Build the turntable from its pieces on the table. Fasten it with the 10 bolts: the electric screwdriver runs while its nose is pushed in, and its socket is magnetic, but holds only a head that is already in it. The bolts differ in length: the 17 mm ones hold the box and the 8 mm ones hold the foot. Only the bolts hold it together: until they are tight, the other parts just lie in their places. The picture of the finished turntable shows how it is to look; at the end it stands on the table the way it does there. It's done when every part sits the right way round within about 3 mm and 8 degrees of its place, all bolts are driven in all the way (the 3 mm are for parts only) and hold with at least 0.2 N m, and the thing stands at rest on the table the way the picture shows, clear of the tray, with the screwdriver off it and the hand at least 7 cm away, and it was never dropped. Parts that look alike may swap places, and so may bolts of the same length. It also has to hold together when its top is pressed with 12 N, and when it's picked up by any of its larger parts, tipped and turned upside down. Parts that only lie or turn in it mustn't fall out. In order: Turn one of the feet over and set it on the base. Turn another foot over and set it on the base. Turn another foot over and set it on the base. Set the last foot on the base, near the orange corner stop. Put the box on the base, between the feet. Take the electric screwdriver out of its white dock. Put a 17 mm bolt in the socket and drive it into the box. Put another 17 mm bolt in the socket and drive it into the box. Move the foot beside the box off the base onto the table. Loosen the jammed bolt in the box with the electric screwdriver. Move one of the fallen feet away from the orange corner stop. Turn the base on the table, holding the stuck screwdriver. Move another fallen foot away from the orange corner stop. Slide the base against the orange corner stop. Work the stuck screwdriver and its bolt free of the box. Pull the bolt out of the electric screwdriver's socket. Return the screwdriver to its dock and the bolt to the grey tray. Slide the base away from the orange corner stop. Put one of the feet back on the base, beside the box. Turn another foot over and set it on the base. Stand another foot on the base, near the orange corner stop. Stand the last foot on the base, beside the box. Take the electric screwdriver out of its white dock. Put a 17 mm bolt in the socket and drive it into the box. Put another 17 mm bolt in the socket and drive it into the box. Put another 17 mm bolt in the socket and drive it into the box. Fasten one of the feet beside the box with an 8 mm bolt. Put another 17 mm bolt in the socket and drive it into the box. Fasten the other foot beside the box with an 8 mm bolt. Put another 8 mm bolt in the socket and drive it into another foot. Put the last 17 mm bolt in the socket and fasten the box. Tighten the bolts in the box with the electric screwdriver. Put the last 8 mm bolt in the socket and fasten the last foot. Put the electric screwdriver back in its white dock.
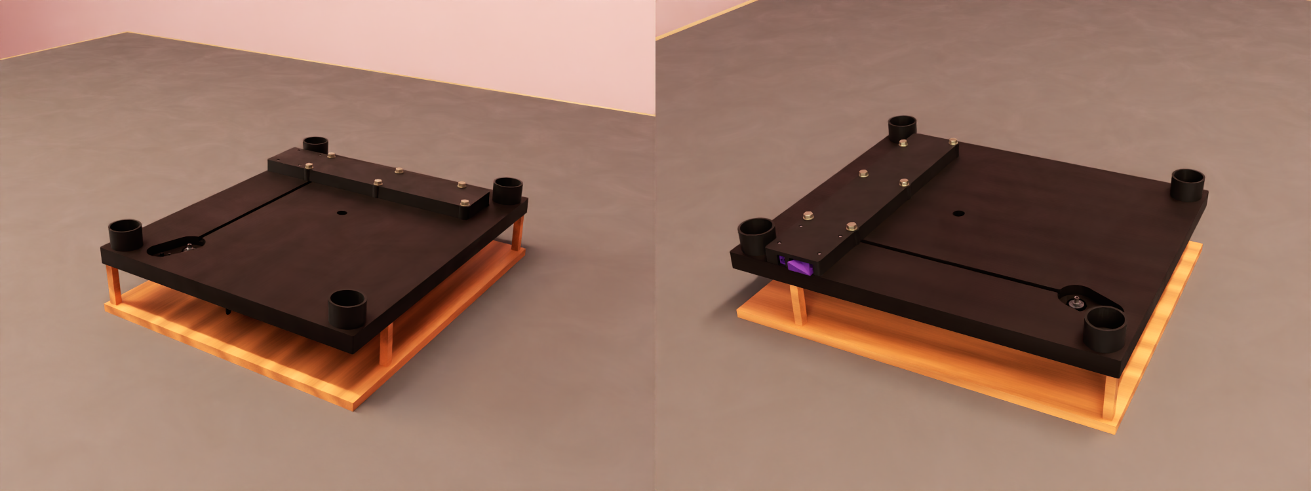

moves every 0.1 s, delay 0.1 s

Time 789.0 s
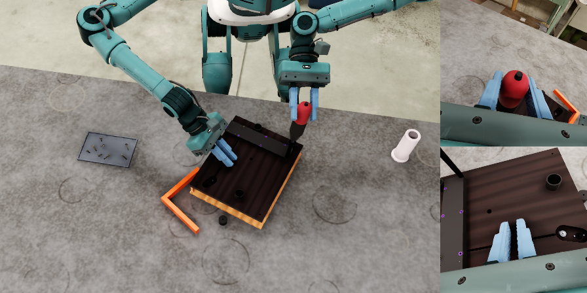C557 R510753401561569462450497413011e422700469 L550705398496543410400493501034e621666471

hold
hold
hold
hold
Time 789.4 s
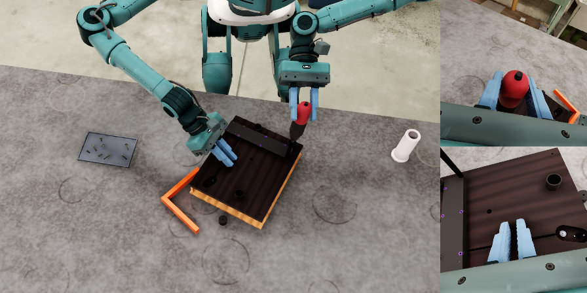C557 R510753401561569462450497413012e422700469 L550705398496544410400493501034e620666471

hold
hold
L512508496
L511508496503496500500
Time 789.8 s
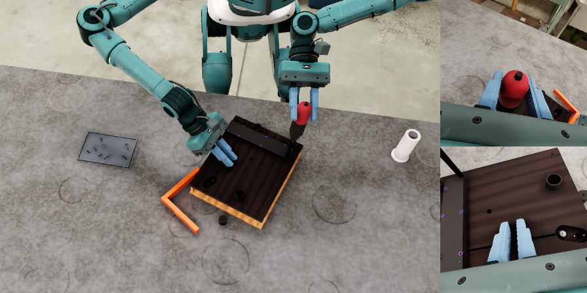C557 R510753401561569462450497413011e422700469 L550705398496544410400493501034e621666471

L510507496
L509507496502497500500
L509507497
L508507497
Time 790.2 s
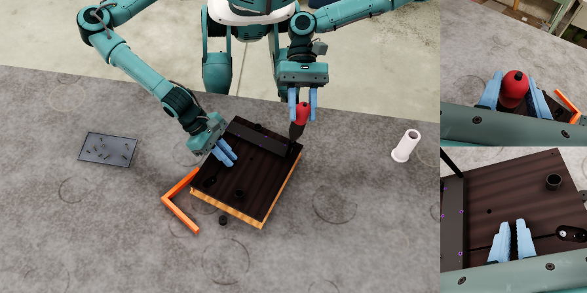C557 R510753401561570462450497414011e422700469 L549705398498544410400495500034e619666470

L508506497502497500500e500498501
L507506497
L508506497502498501500
hold
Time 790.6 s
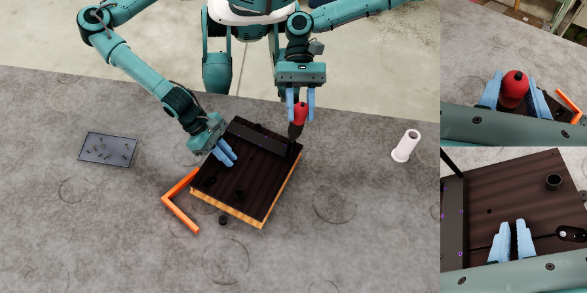C557 R510753401561569462450497413011e422700469 L548705398499544410400497499034e617665470

hold
hold
hold
hold
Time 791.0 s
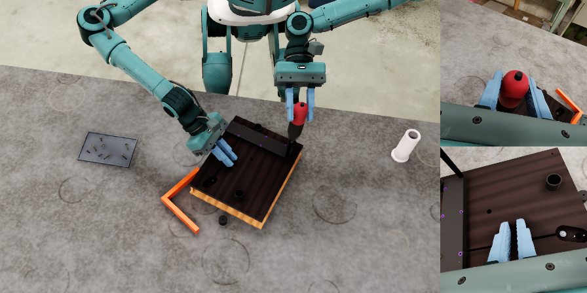C557 R510753401561570462450497413011e422700469 L548705398499545410400497500034e617665470

hold
hold
hold
hold
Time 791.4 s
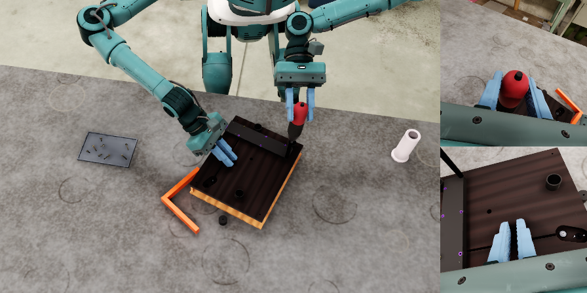C557 R510753401561570462450497414011e422700469 L548705398499544410400497500034e617665470

hold
hold
L508506497
L506506497502498501500
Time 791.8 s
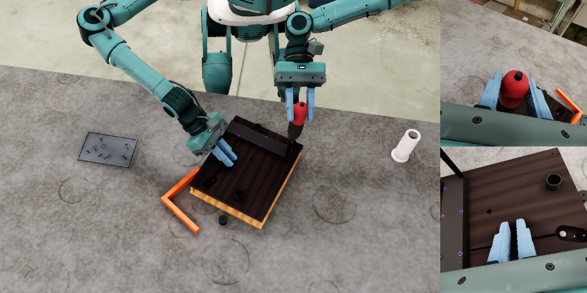C557 R510753401561570462450497414011e422700469 L548705398499545410400497500034e617665470

R498527504 L505506497502498500500
L505506497
R497526504 L505506497
L504506498502498501500
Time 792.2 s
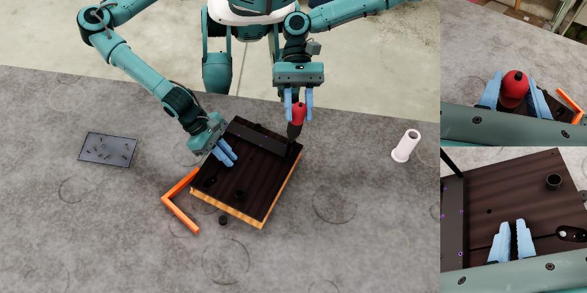C557 R510753401561570462450497413011e422700469 L547705398500545411400499500034e615664470

R498526504 L503506498502498500500
L503506498
hold
hold
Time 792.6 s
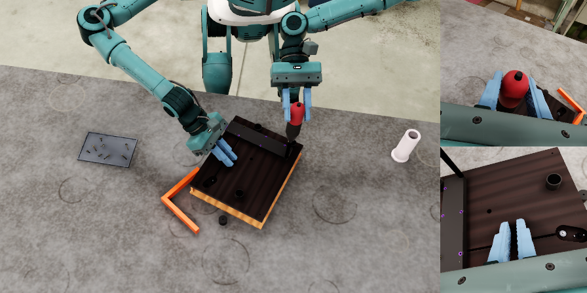C557 R510753401561570462450497414011e422700469 L547705398501545411400500499034e614664469

hold
hold
hold
hold
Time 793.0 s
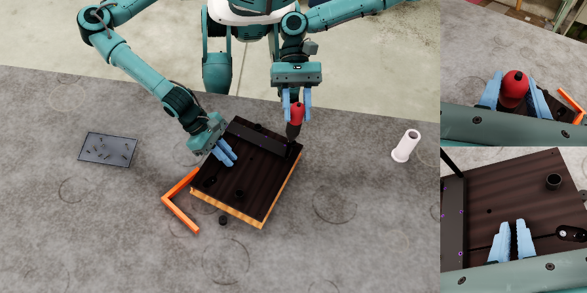C557 R510753401561570462450497414011e422700469 L547705398501545411400500499034e614664469

hold
hold
hold
hold
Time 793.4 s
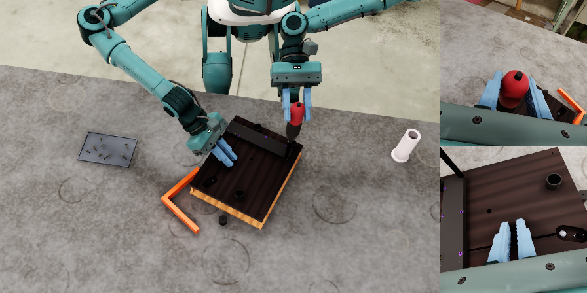C557 R510753401561570462450497414011e422700469 L547705398501545411400500499034e614664469

hold
R498525504 L504506498
R498524504 L503506499501499501500
R498523504 L502506499
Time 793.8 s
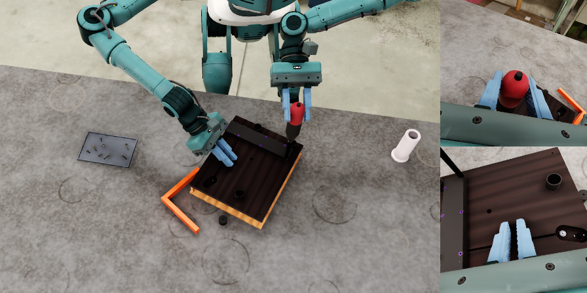C557 R510753401561570462450497414011e422700469 L546705398501545411400501499034e614664469

R498522504 L502506498
R498521504 L501506498502499501500
L501506498501499501500
R498520504 L500505499501499501500
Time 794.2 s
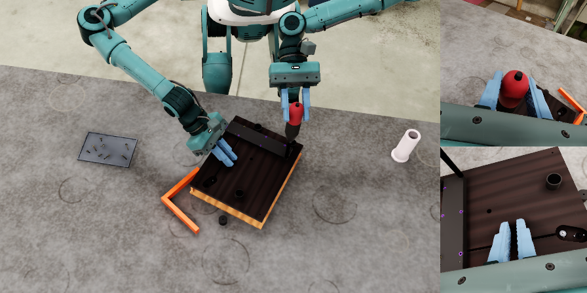C557 R510753401560570463450497414011e422700469 L546705398502545411400502498034e612664469

R498519504 L500505498
L500505498501500501500
hold
hold
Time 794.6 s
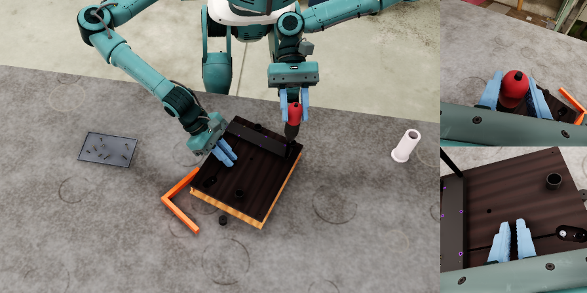C557 R510753401560571463450497414011e422700469 L545705398503545411400503498034e612664469

hold
hold
hold
hold
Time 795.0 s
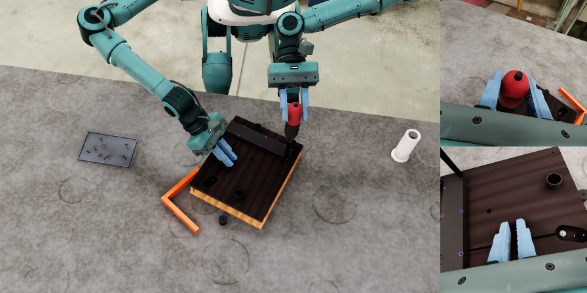C557 R510753401560571463450497414011e422700469 L545705398503545411400503499034e612663469

hold
hold
hold
hold
